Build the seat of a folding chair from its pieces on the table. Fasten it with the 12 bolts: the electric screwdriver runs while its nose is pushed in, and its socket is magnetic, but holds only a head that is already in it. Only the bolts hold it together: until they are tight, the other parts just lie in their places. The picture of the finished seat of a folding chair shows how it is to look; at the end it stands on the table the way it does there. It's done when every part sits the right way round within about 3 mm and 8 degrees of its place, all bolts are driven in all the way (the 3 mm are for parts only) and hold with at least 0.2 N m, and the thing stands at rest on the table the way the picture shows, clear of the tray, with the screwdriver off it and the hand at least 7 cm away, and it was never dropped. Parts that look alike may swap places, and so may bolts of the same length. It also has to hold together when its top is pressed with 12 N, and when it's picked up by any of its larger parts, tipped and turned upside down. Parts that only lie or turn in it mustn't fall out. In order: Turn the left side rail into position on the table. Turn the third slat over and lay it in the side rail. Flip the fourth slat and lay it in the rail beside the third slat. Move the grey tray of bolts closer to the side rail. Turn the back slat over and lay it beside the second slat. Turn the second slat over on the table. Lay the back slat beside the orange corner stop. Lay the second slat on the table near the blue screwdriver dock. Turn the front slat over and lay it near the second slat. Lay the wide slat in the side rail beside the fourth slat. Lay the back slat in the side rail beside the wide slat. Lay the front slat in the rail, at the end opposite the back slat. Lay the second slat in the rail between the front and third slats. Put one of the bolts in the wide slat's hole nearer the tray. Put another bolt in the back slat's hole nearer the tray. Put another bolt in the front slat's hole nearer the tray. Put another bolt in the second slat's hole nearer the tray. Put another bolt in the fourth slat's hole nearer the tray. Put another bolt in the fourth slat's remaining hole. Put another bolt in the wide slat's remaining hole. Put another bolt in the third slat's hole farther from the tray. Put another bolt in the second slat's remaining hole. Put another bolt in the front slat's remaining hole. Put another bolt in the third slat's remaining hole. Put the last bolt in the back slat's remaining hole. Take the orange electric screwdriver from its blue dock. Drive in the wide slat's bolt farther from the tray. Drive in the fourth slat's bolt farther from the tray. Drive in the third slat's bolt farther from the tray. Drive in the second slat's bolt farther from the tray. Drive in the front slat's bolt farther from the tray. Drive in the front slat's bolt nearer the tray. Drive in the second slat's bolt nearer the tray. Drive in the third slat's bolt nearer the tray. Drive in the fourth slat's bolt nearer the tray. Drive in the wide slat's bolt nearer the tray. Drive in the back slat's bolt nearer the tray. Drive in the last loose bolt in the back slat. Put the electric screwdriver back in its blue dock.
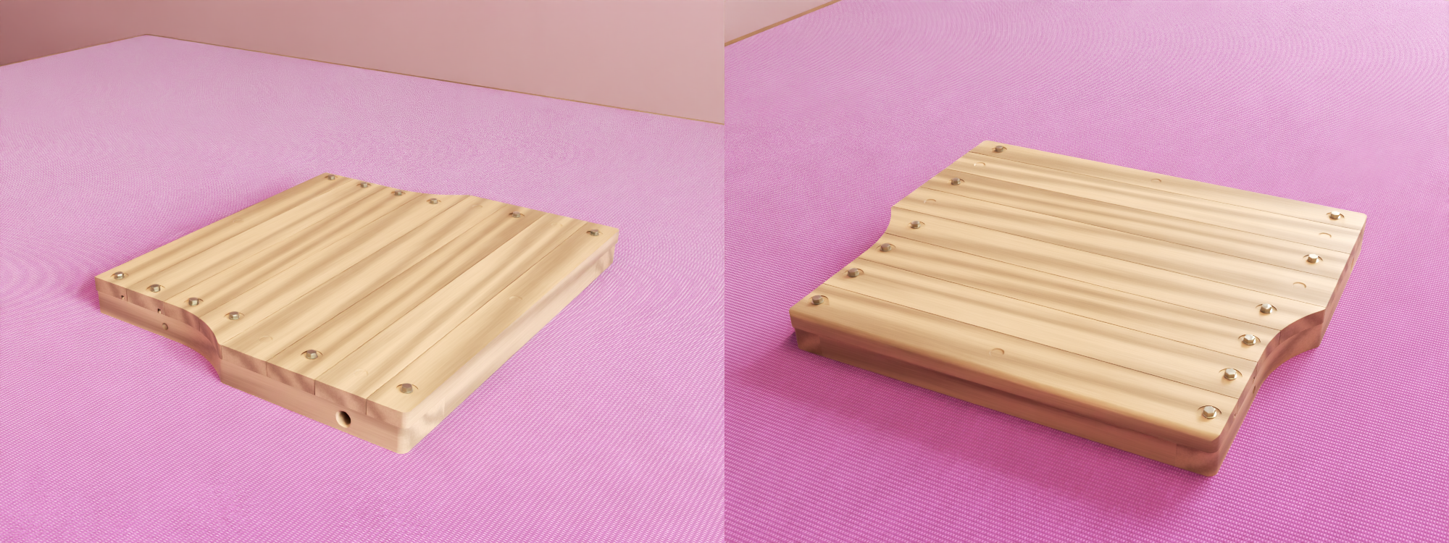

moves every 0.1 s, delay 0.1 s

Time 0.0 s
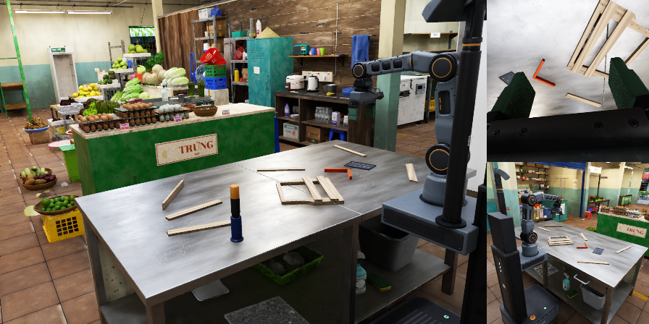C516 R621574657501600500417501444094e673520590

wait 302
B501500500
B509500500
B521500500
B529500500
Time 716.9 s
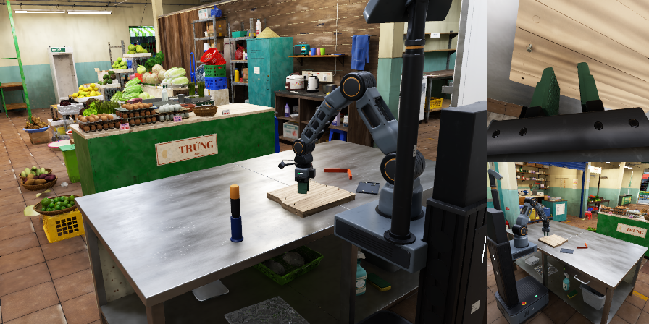C516 R558645633496600501536500593026e597533592

R539499517506501514500
R533499514506501511500
R528499513505501509500
R524500512504501508500
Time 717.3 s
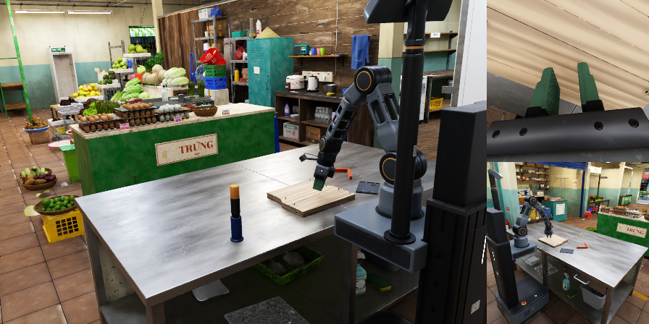C516 R574645641476597509537500593026e610529592

R523500511504501508500
R522500509504500508500
R523500509504500509500
R527500512505501510500
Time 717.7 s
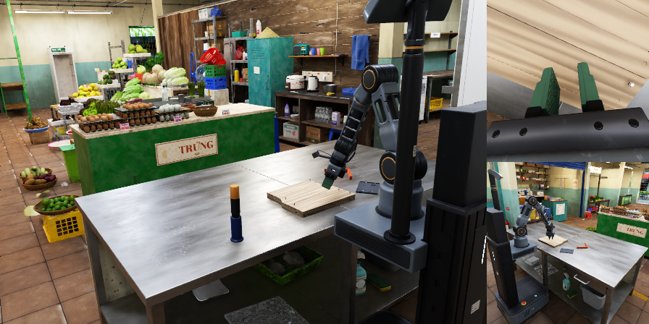C516 R584645645464592515538501592026e617528594

R532500514506501511500
R540500517507501514500
R546500521508502516500
R549502523509502517500
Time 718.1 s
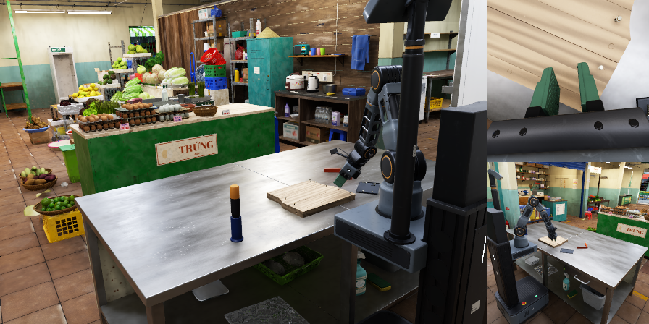C516 R599645652447581523540501591026e626529599

R548504522509501516500
R547504521509501516500
R547504521509502517500
R544508519508502515500
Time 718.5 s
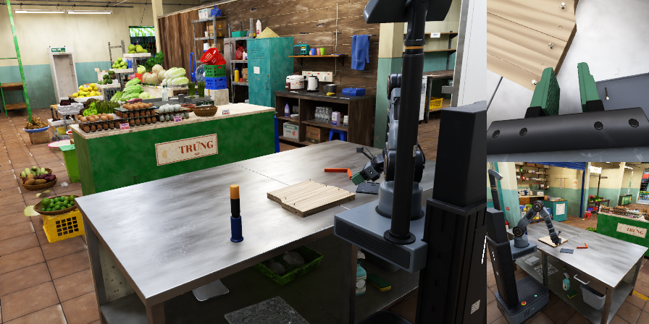C516 R620646662429562534543500591026e642537609

R537512516506501512500
R522515510504501508500
R510516505
R502510502
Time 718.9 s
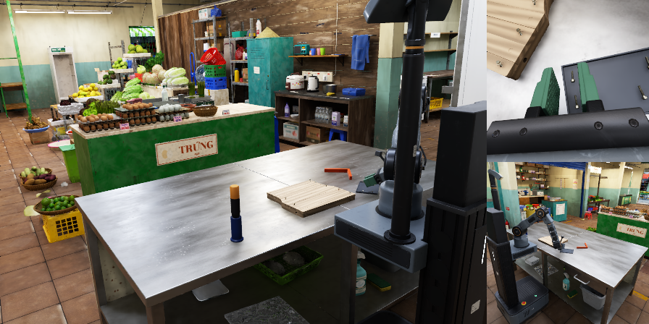C516 R633651668421547539544500590026e656550617

R500503501
R500501500500500500500
hold
R500500500
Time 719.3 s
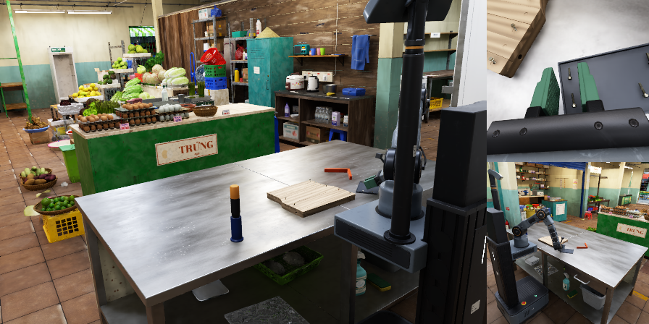C516 R633653669421547539544500590026e658552618

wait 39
R499500500500500500486
R494502503500496500500
R486506507500490500500
R486509506500491500500
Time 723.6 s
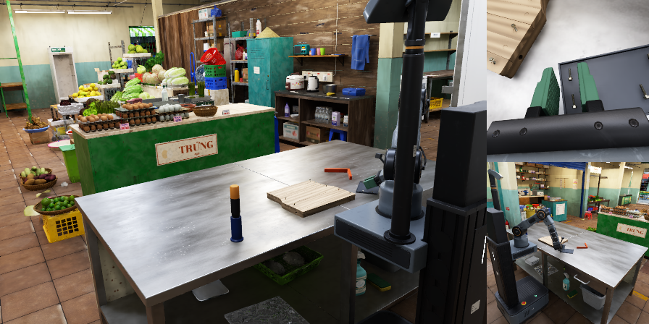C516 R632653669420547537542500591021e657553619

R492510503500495500500
R498506501
R500503500500499500500
hold
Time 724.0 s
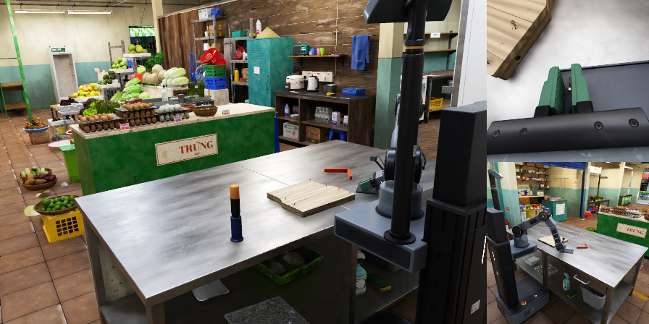C516 R628657671417547530534500594012e656557623

R500500500500500500497
hold
hold
hold
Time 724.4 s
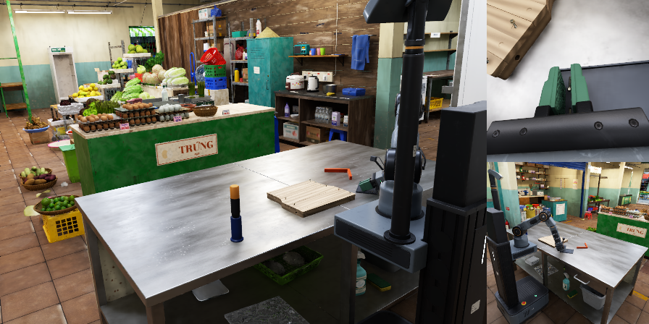C516 R628657671417547529533500594008e656557623

hold
hold
R500500501
R501500502
R501500502
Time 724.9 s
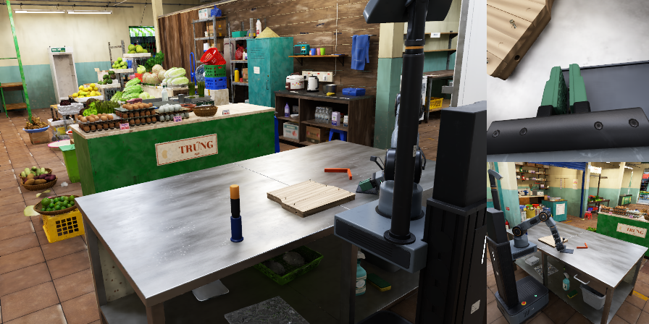C516 R628657671417547530533500594008e656557623

R501501501
R500503500
R500504500
R500503501
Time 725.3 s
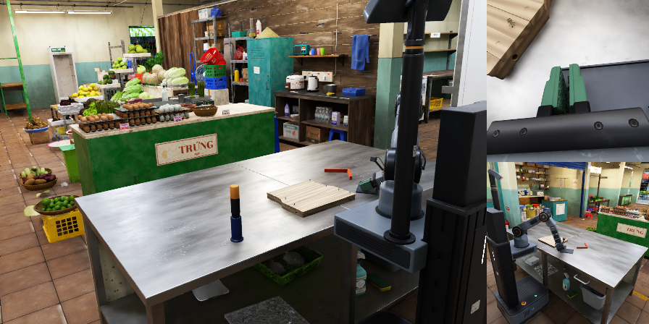C516 R629658671417547529533500594008e656558623

hold
R500502500
R500502500500500500492
hold
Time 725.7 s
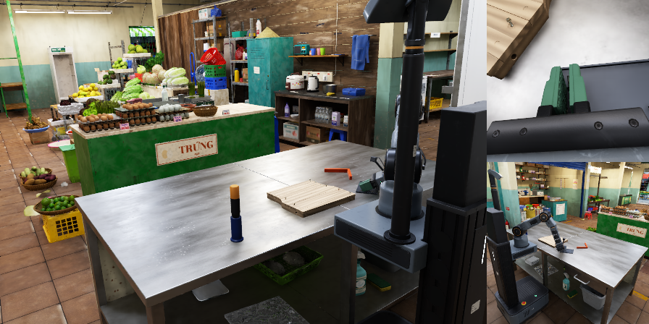C516 R629658672416546530533500594008e656558623

hold
hold
hold
hold
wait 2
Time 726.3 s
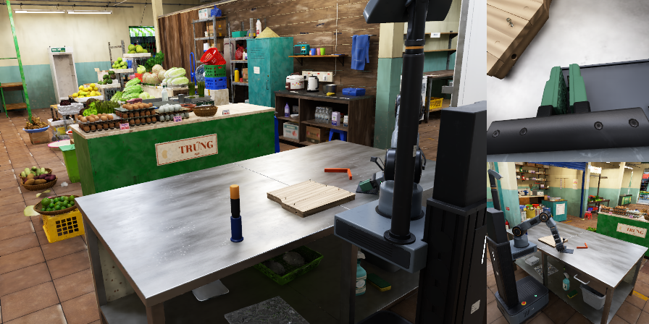C516 R629658672416546530533500594008e656559623

hold
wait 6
R498497500
R496486499499500498500
R488477497498501495500
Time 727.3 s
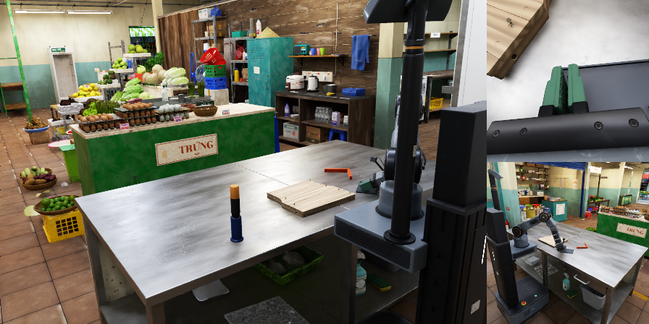C516 R628658672416546530533500594006e656558623

R473474493496501491500
R460479491495501487500
R453488490494501484500
R450493489493501483500
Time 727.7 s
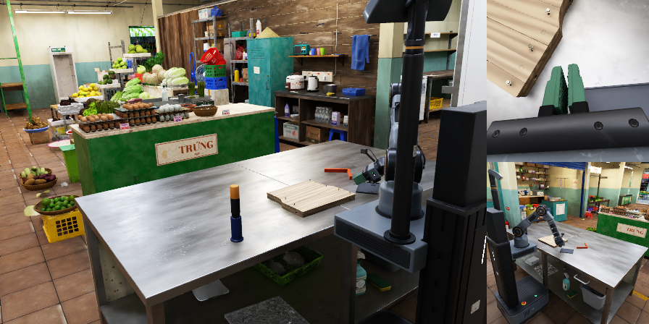C516 R618648669424558528535500594006e645544616

R449493489492502483500
R450493489493502483500
R453494490493501484500
R458496491493501486500
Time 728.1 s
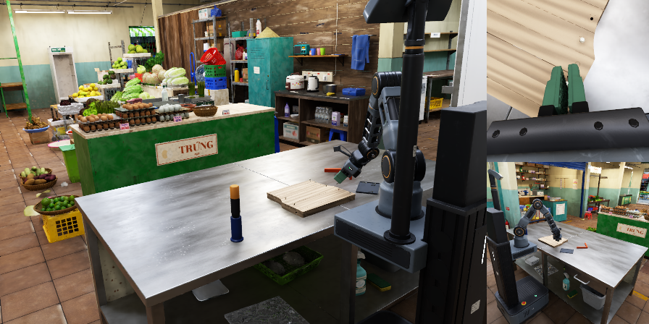C516 R596645664442578523537500593006e627534607

R464497493495502488500
R469497493495502490500
R473498493495501491500
R476499493496501491500
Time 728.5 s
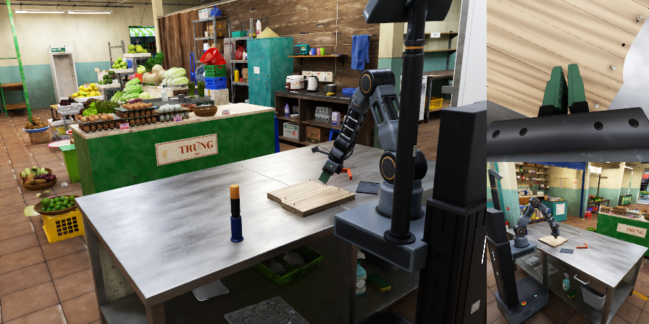C516 R580644660459590517539500592006e616532602

R476499494496501491500
R473499493495501491500
R469499492494502490500
R464499491494502488500
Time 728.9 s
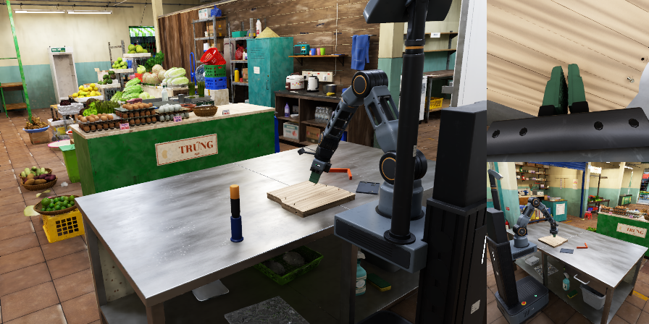C516 R569643657473596512540500592006e609533600

R458499490493502485500
R453499489492502484500
R452499489491502484500
R454502489492502484500
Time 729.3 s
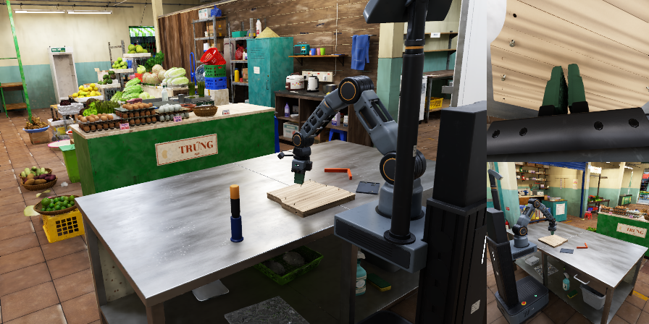C516 R551643652494600503542500591006e596539601

R459509490493502486500
R470515493495501490500
R485516497497500495500
R495512499
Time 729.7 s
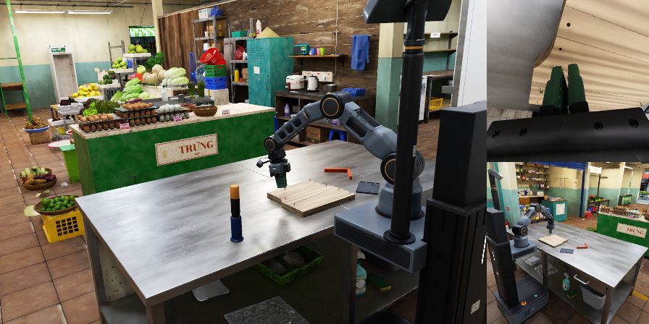C516 R534646648516599493544499590006e581552603

R499506500
hold
hold
hold
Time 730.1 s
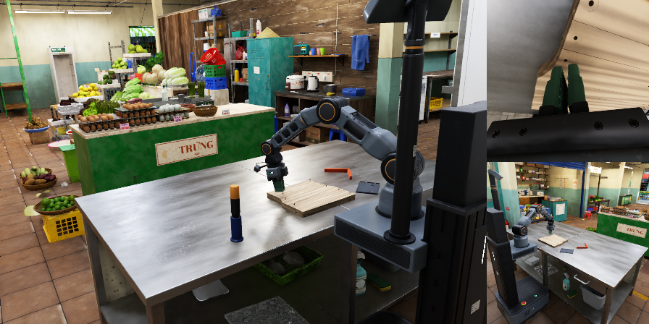C516 R533649648517598492544499590006e579555604

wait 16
R499500500
R496504502
R492509504
R492510504
R495508502
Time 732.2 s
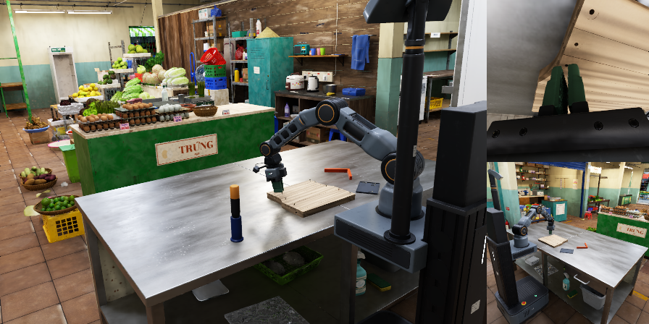C516 R531651648517598492544499590006e578558605

R498506500500501500500
R499505500
R500503500
hold
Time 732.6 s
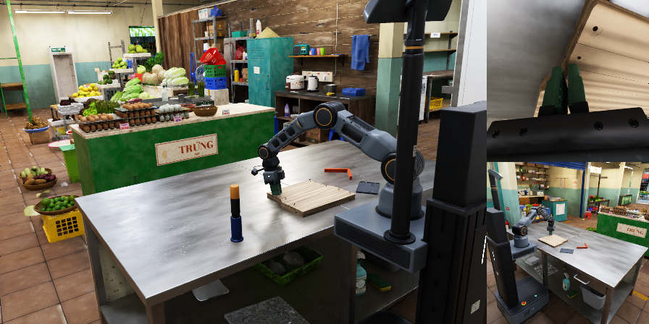C516 R530654649517598492545499589006e576560606

hold
hold
hold
hold
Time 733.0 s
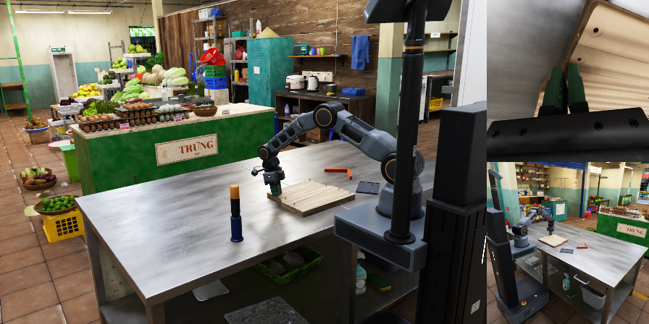C516 R530654649517598492545499589006e576561606

R500501500
R500502500
R500503500
R500502501500500500514
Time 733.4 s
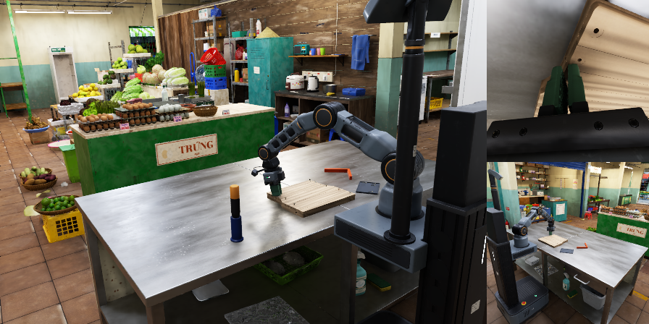C516 R530655649517598492545499589006e576561606

R500501501500500500508
hold
hold
hold
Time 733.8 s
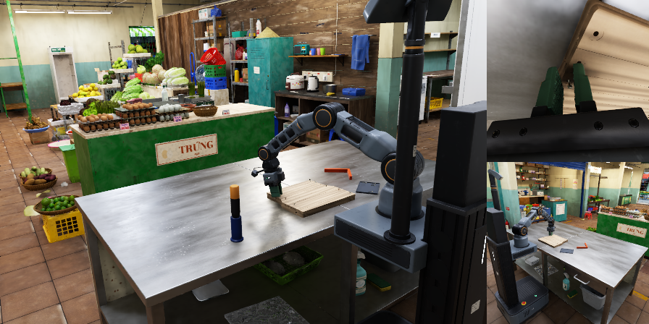C516 R530655649517598492545499589020e576561606

hold
hold
hold
hold
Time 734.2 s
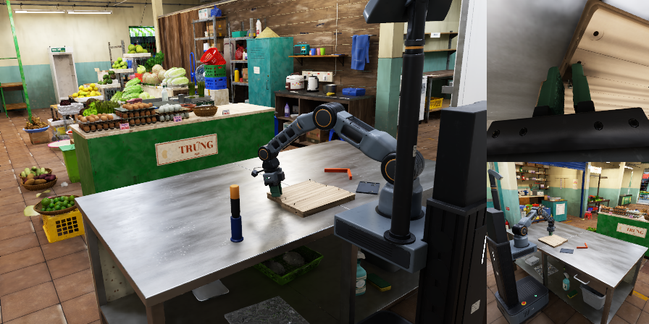C516 R530655649517598492545499589014e576561606

hold
hold
hold
hold
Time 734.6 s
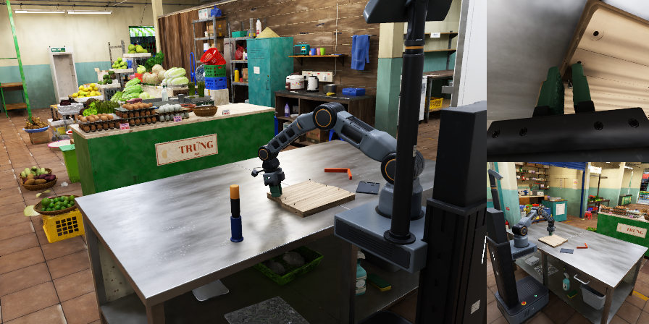C516 R530655649517598492545499589014e576561606

hold
hold
hold
hold
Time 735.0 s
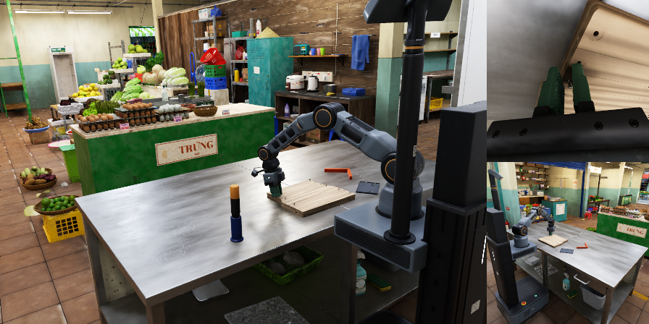C516 R530655649517598492545499589014e576561606

R501498500500500500512
R503488500500500501500
R509478502501499502500
R524478506503499506500
